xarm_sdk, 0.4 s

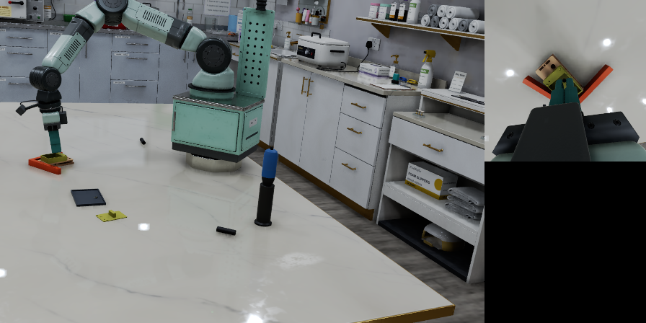R 340 -404 58, -8 12 -99, 79 62 1, 6. Camera 1778 731 598, -90 -32 -29, -36 93 10
arm.set_servo_cartesian([340.4, -404.1, 57.6, 179.7, -8.2, 128.3])
arm.set_gripper_position(54)

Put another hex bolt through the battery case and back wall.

arm.set_servo_cartesian([338.2, -407.4, 56.3, 179.9, -9.0, 128.8])
arm.set_gripper_position(0)
